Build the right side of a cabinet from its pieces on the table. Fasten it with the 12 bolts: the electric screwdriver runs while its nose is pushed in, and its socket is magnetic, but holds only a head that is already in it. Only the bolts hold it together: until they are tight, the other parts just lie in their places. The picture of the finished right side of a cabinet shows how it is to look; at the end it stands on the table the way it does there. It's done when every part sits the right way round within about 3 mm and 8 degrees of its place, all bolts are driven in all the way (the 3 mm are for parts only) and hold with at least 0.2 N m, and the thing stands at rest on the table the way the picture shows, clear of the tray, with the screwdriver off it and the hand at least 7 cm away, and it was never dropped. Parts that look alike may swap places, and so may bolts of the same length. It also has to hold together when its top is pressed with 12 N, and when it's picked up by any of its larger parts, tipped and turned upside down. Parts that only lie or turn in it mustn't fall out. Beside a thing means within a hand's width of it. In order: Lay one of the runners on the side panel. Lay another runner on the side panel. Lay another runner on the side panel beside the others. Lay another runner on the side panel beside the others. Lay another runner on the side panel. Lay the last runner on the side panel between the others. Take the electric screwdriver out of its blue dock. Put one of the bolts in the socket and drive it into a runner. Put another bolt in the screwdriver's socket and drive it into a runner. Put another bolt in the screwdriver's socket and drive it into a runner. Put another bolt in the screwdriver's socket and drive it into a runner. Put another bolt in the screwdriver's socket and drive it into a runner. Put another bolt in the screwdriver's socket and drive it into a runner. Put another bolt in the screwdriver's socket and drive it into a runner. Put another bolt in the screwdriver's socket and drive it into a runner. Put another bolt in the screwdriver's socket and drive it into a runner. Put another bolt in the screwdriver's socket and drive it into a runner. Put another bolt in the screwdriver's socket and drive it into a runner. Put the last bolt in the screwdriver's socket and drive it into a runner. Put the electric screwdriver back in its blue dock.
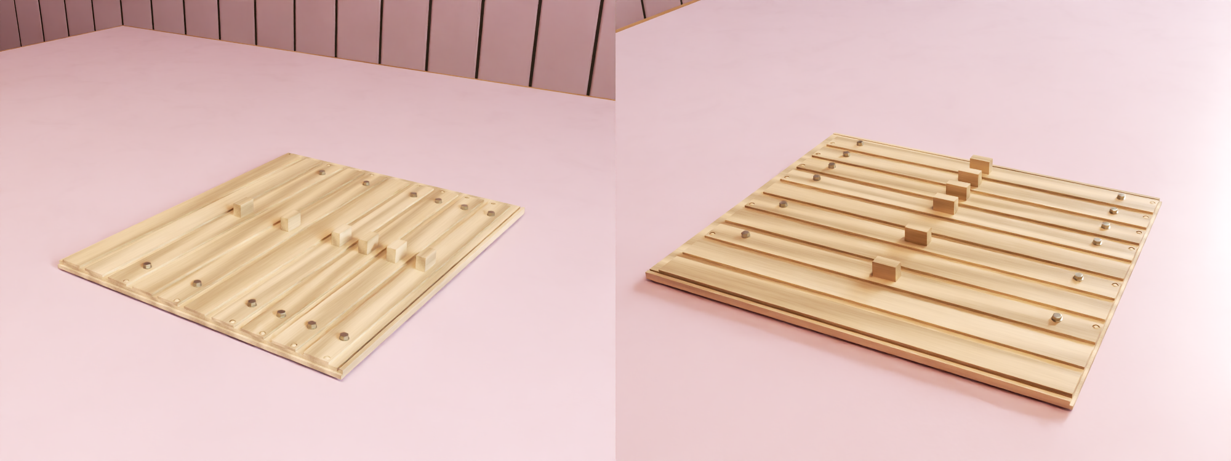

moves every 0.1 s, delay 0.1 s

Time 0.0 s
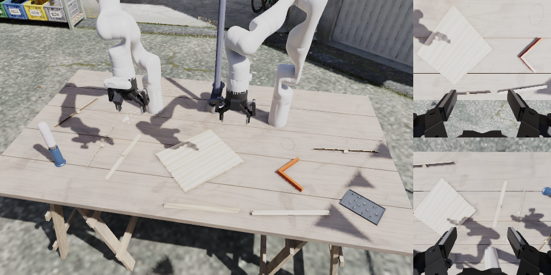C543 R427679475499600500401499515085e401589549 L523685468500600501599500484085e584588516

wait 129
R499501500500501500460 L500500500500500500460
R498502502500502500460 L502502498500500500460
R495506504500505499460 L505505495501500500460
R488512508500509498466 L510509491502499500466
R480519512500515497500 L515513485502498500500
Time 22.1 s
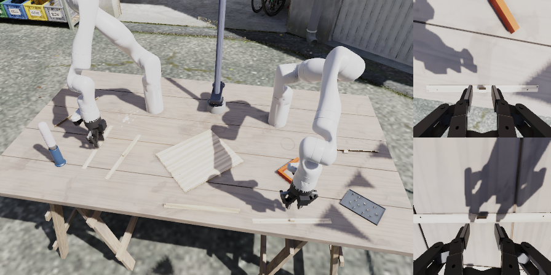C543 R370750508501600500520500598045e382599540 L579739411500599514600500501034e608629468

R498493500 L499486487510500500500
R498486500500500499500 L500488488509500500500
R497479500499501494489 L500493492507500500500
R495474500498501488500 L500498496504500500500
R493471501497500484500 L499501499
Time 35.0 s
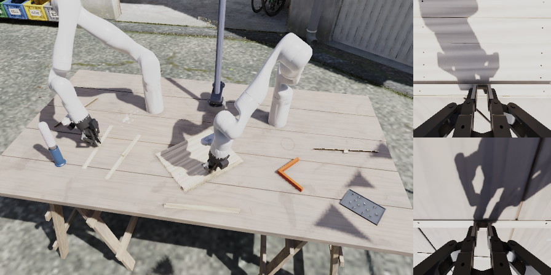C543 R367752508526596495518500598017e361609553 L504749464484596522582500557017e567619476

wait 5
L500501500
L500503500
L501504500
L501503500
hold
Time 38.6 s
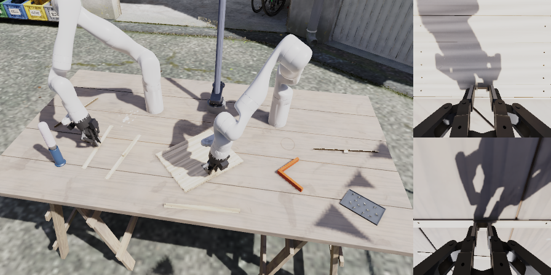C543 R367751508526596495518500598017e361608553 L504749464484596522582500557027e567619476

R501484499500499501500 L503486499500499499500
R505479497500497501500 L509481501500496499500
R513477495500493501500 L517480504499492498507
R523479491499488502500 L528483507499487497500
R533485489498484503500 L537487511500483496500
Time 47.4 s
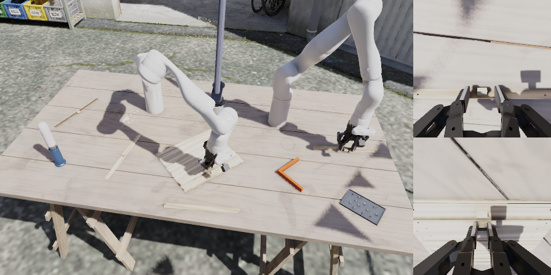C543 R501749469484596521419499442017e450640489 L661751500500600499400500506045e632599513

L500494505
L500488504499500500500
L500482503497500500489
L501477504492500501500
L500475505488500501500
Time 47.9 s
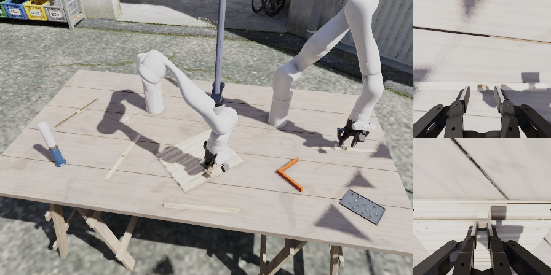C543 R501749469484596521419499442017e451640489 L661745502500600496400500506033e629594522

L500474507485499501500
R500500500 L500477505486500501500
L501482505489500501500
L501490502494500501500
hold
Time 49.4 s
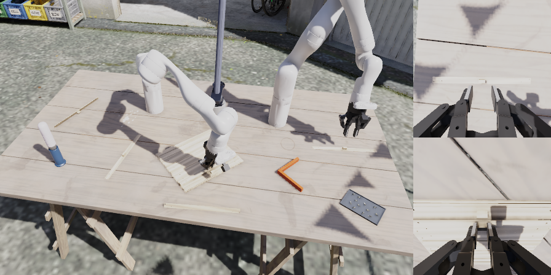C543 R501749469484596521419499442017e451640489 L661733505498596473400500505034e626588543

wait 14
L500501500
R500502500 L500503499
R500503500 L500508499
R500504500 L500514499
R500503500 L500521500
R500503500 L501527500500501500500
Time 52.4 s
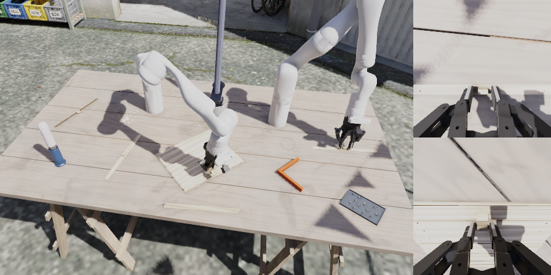C543 R501750469484596521418499442027e451641488 L661752504498596473400500506034e649599543

hold
hold
hold
hold
hold
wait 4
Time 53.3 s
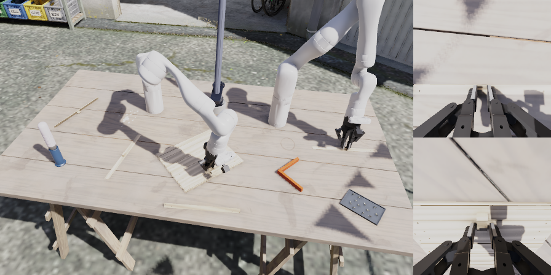C543 R501750469484596521418499442027e451641488 L661752504498596473400500506017e649599543

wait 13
L500499500
R500499500 L500498500
R500495500 L500495500
R499489500500501500500 L500489499
R497484500499503500500 L497482499500502500500e476486492
R491480501498507500500 L492477498501504499500
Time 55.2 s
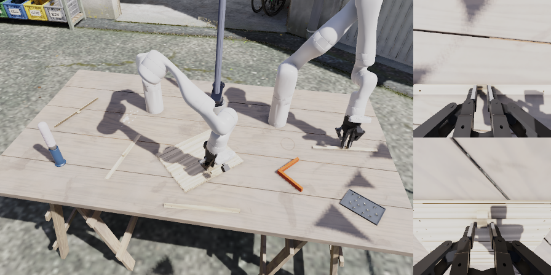C543 R501747469484596521418499443027e450639489 L661749504498596473400500507017e643596542

R483478504497512500507 L482477497502507499500
R473481506495519501500 L471481496503512498500
R464487508494526501500e468462520 L460487494503516497500
R459493510494531500500e469457527 L451494491503520497500
R454495510494534500500 L447499490504522497500
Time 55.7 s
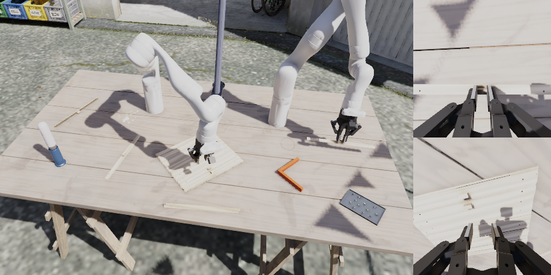C543 R488739472490598517404495473034e436621499 L647739502497597477404503527017e625588538

R453496512494535499500 L446500491504523497500
R451496511494535499500 L446499491504524497500
R452496511495535498500 L446500490504524498500
R453496511496535498500 L447501490504523498500
R454496511497535497500 L448500490503523499500
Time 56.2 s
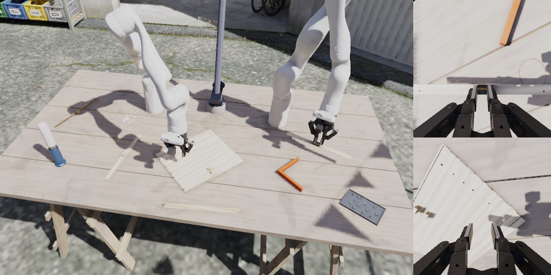C543 R463737478500600510407496537034e420604515 L619739497494599487424504565017e610586529

R454497512498534496500 L447500490502523499500
R452497511498534496500 L446500488502524500500
R453497510499535496500 L444500488503524500500
R451497509500536495500 L444500489503524501500
R451498510500535495500e477491526 L443500491503524501500
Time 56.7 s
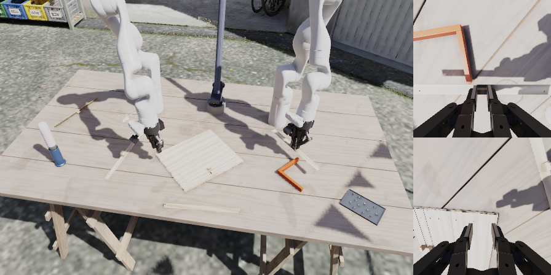C543 R438735484511599503448503585034e406596530 L590739491492600495458501591017e596586522

R451497509501535494500 L442499490502524501500
R453496509502534494500 L442499490502524502500
R453496509502533494500 L443500490502524502500
R459497509502530493500 L443501490503524503500e478510479
R466498507502525494500 L444502489503523503500
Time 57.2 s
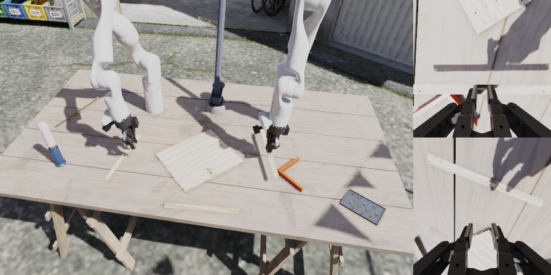C543 R413733489521598495508503600034e394593543 L560739486490599503501497600017e583589513

R475499505502518496500 L445502489502523504500
R485500503502510497500 L445501490502524504500
R492500502501505499500 L445500490502524504500
R497500501 L445500490502523504500
L444500490501523505500
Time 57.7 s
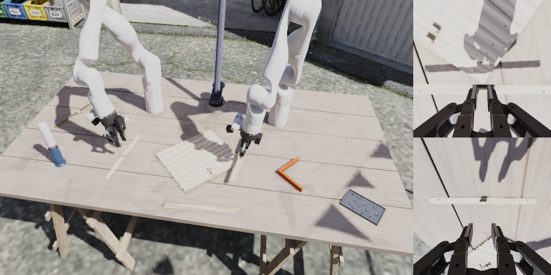C543 R403733491525597492532500595034e390593546 L531740481488598513543494590017e573597500

R500500500500500500500 L444500491501523505500
L447501491501522505500
L452504491501520505500
L460507491501517505500
L470511494501513504500
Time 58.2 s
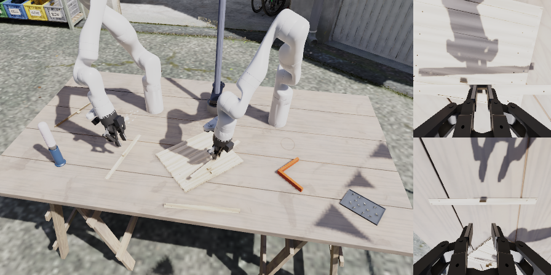C543 R403733491525597492532500595034e390593546 L504741476486597520575498566017e563609488

L481514496500508503500
L490514499500504502500
L497511498
L500507498
L500504499
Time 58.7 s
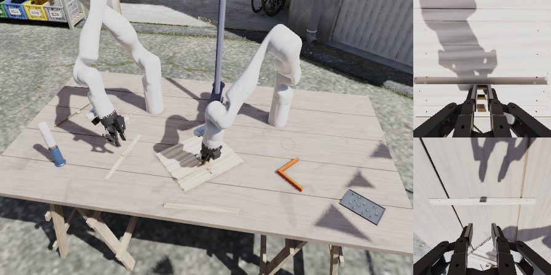C543 R403733491525597492532500595034e390593546 L497747475485596522582500557017e560615483

L500502500
hold
hold
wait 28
R500501500
R499503500 L500502500
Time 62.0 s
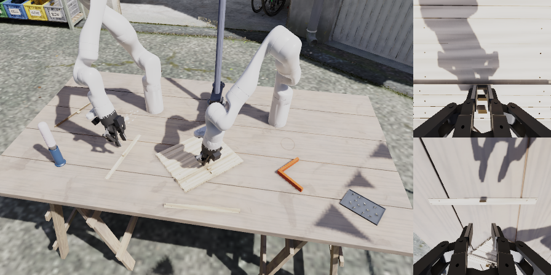C543 R403733491525597492532500595034e390593546 L497748475484596522582500557017e559615482

R499507501 L501504500
R498513502 L501505501
R497520502 L501505501
R497526502500499500500 L500504500
R497528502 L500503500
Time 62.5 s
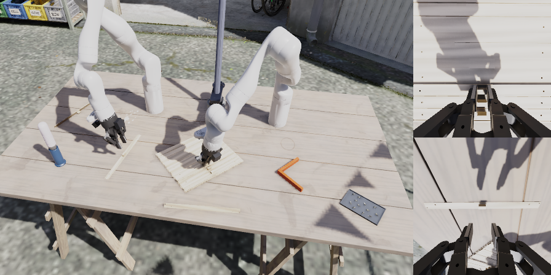C543 R402740492525597492532500595034e385598541 L497750475485596522582500557017e559616482

R498525502 L500501500
R499520501
R500514500 L501501500
R500510500 L501501500500500500515
L501501500500500500510
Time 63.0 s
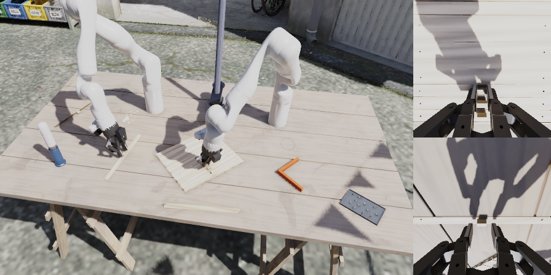C543 R401751492525597492531500595034e380604534 L497750475484596522582500557017e559616481

R500502501
L499500500
hold
R500500500500500500466
hold
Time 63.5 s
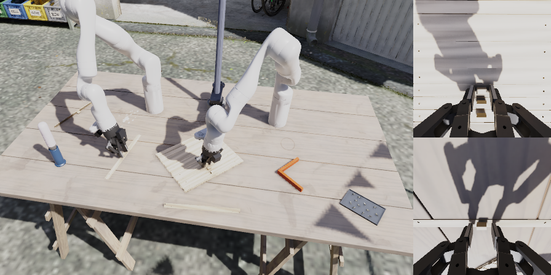C543 R401752493525597492531500595034e380604534 L497750475484596522582500557027e559617481

hold
hold
hold
hold
hold
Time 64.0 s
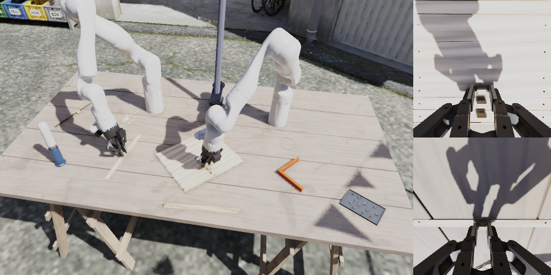C543 R401752493525597492531500595017e380604534 L497750475484596522582500557027e559617481

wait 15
L500499500
L500497500
L500492499
L500487497
L499481491498503500500
L498478485497506499507e500492508
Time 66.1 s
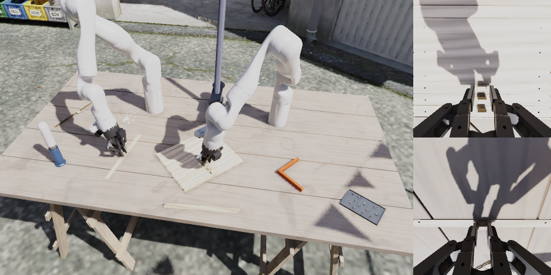C543 R401752493525597492531500595017e380604534 L497745473485596522583501556027e560614483

L497478474496510499500
L497482464495513499500
L496488454493517499500
L494493449492519498500
L493496447492520497500
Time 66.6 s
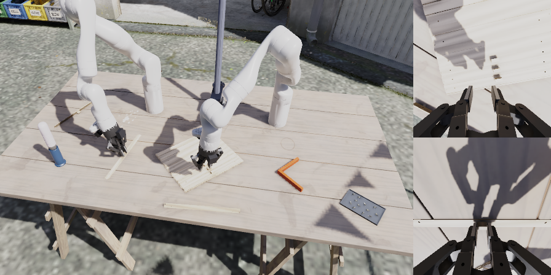C543 R401752493525597492531500595017e380604534 L495737453491599514594504533034e559617481

L494496447492521497500
L495496449492520497500
L496496452493518497500
L497497460495515497500
L498498468496512497500
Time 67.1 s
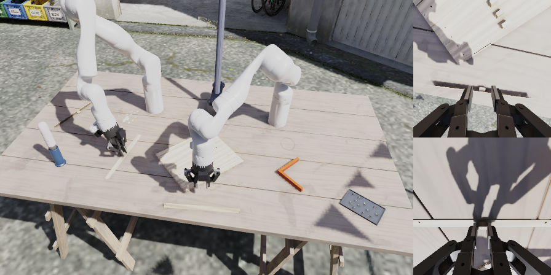C543 R401752493525597492531500595017e380604534 L493734428498600504600502499034e552630473

L498499480497507498500
L498500490498504499500
L499501496
hold
hold
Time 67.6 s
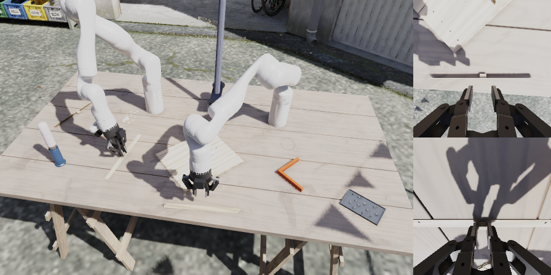C543 R401752493525597492531500595017e380604534 L492734422501600502600500491034e549634472

hold
hold
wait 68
L500503501500500500511
L500509502
L502519505
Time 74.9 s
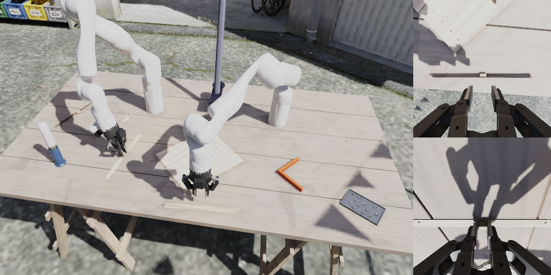C543 R401752493525597492531500595017e380604534 L492735423500600501600500492036e549634472

L503530510
L504534511
L502529507
L501520501
L500513499
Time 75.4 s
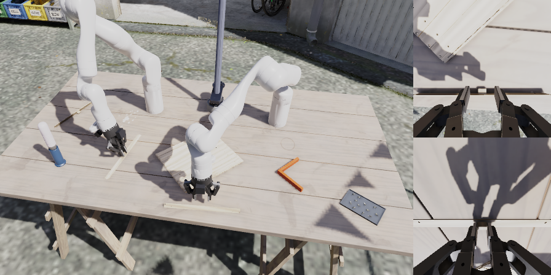C543 R401752493525597492531500595017e380604534 L493749426501600501600500492045e549637470

L499508498
L499502495
L499500493
L499499493
L499499493
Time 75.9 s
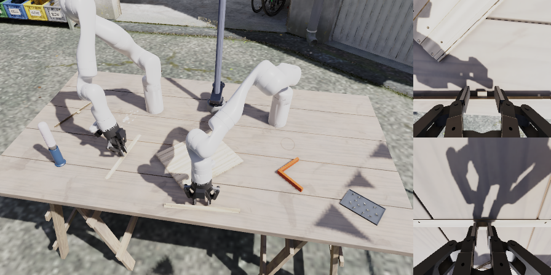C543 R401752493525597492531500595017e380604534 L493752424501600501600500492045e549640469

L499499493
L499499493
L499499494
L499498494
L500497495
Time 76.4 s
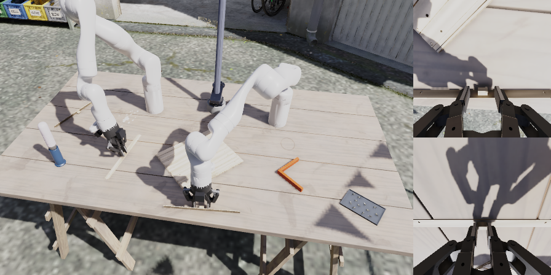C543 R401752493525597492531500595017e380604534 L493751420500600501600500492045e548643468

L500493495
L499486496
L499477496500500500489
L499467495
L500467495
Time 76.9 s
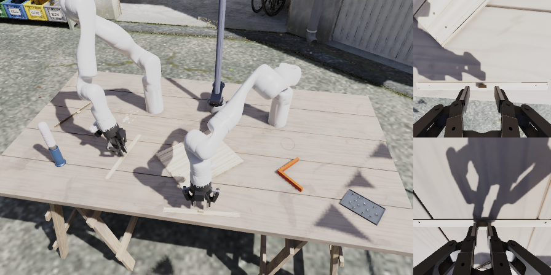C543 R401752493525597492531500595017e380604534 L492743418500600501600500492045e548641469

L500474496
L500486498
L500495499
hold
hold
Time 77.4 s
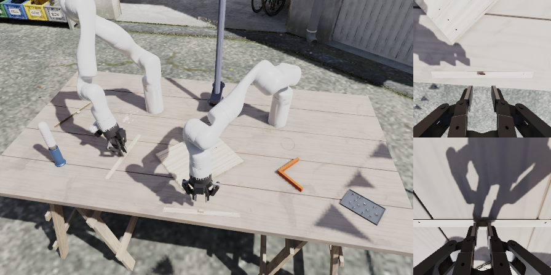C543 R401752493525597492531500595017e380604534 L492734416500600501600500492034e548639470

hold
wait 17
L500502499
L500504499
L500512499
L500519500
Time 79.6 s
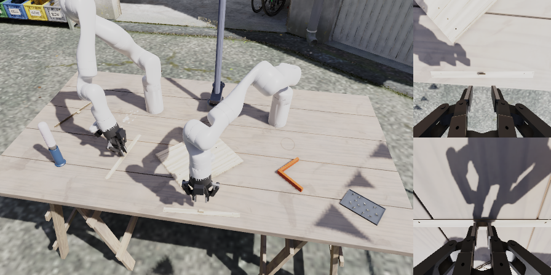C543 R401752493525597492531500595017e380604534 L492735416500600502600500492034e547640469

L501526500
L500529499
L501527499
L501524501
L501515500
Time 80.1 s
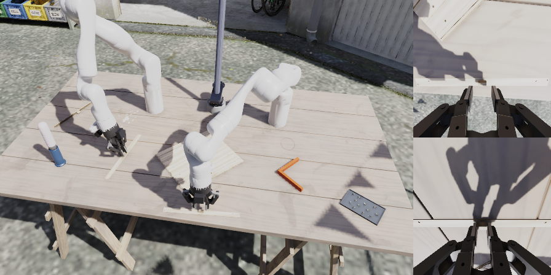C543 R401752493525597492531500595017e380604534 L493749416501600502600499491034e547646467

L500511500
L500506500
L499502500
hold
hold
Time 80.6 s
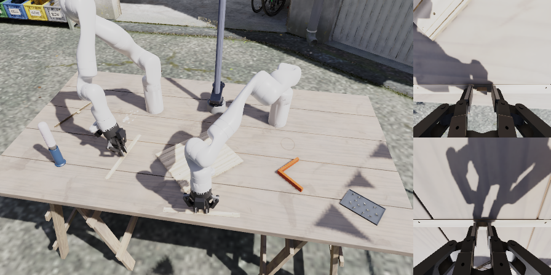C543 R401752493525597492531500595017e380604534 L493753416501600502600500492034e547647466

L500500500499500500466
hold
L500500500500500500500
hold
hold
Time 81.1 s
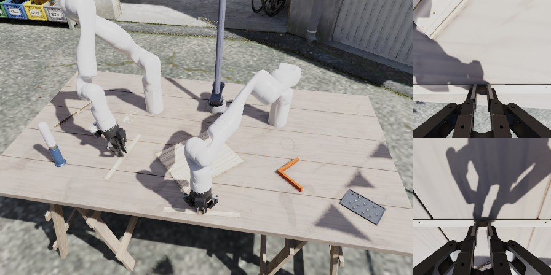C543 R401752493525597492531500595017e380604534 L493753416501600501600500492017e547647467

L500500500
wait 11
L500499500
L500498500
L500494500
L500488500
L499481502500498500500
